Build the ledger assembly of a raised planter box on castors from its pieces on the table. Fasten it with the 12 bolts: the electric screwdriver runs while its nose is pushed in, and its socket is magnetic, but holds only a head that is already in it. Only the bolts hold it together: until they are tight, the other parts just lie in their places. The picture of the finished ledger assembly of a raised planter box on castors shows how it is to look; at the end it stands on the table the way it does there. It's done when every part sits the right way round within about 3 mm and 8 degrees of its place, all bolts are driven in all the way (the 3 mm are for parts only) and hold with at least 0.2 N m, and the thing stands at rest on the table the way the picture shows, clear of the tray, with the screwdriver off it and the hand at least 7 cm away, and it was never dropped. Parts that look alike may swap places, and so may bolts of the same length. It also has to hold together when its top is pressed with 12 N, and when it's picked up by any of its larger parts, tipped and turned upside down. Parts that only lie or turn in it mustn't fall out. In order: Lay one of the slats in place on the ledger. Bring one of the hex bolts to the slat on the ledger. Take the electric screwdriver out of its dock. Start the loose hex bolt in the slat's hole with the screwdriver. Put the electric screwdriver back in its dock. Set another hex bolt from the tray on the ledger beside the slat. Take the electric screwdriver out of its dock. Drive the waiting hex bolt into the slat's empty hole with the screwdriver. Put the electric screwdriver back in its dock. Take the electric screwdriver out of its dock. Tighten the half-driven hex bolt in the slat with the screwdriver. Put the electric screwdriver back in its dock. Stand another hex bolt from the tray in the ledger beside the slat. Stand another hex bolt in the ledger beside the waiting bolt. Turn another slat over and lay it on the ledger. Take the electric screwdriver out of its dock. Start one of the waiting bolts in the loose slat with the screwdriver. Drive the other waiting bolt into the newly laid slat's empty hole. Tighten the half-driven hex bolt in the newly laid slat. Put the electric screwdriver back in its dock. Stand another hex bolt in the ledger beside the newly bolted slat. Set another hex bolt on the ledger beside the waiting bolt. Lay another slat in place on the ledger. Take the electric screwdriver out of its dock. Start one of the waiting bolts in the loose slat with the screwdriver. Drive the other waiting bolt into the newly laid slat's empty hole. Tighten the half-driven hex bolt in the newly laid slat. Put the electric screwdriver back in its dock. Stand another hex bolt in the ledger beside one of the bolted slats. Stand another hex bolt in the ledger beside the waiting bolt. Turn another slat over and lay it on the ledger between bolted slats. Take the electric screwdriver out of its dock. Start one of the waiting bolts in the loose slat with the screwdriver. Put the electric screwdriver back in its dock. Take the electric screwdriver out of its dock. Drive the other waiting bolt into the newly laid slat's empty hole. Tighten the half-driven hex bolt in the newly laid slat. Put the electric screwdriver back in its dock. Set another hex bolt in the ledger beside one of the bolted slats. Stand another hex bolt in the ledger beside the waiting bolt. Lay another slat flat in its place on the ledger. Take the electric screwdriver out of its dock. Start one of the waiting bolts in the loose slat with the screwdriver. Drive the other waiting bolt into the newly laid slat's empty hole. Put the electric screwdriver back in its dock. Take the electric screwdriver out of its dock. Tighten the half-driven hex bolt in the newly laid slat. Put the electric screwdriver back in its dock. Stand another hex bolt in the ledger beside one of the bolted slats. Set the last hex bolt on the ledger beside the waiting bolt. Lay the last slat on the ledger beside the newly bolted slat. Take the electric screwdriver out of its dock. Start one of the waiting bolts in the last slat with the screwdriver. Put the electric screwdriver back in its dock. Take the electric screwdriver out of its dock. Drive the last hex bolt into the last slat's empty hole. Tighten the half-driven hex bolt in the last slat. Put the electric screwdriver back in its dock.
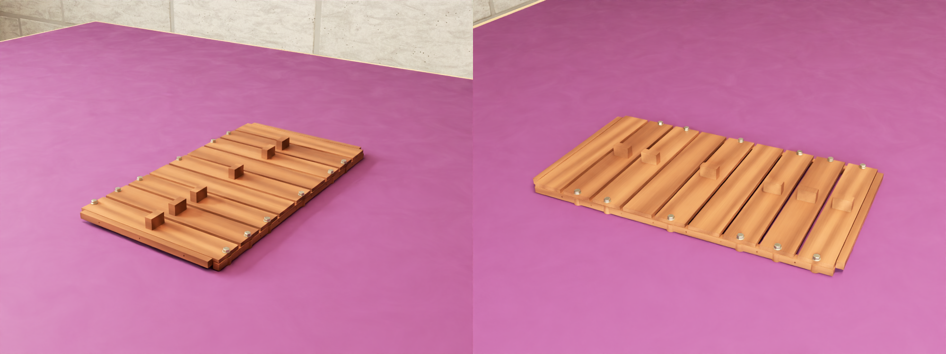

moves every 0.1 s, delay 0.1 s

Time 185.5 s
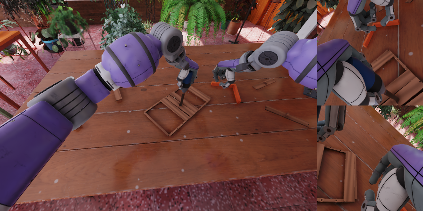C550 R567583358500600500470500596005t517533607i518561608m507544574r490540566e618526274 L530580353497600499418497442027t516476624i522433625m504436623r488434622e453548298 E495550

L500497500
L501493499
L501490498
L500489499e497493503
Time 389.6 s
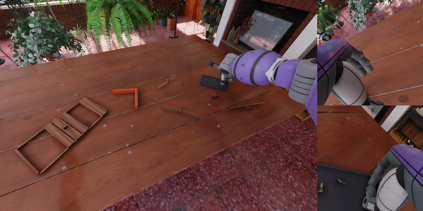C550 R599616397506600507574491567000t518539605i519554607m507545563r490542556e595540310 L356554329502600500564499423058t515490624i521417625m504417625r487416622e396539249 E477550

R500504500
R500504500499500500500
hold
hold
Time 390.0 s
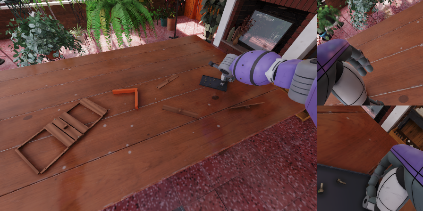C550 R599616398506600506574491567000t518539605i519554607m507545562r490543556e594540310 L356554329502600500564499423058t515490624i521417625m504417625r487416622e396539250 E477550

R500503500
R500502500
R500501500
R500500500
R500499501
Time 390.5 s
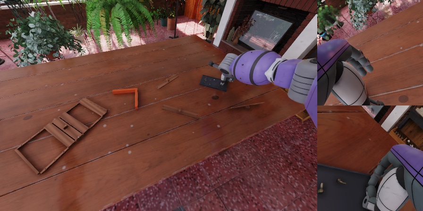C550 R599616397507600506574491567000t518539605i519554607m507545562r490543556e594540310 L356554329502600500564499423058t515490624i521417625m504417625r487416622e396539249 E477550

R500498501
R500498500
R500497499
R500496500
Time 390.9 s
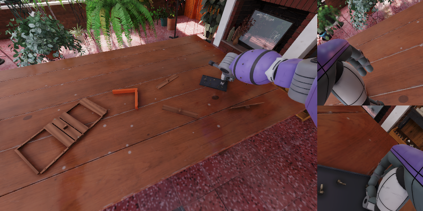C550 R599615397506600506574491567000t518539605i519554607m507545562r490543556e595540310 L356554329502600500564499423058t515490624i521417625m504417625r487416622e396539249 E477550

R499495500
R499494500
R500492500
R501492500
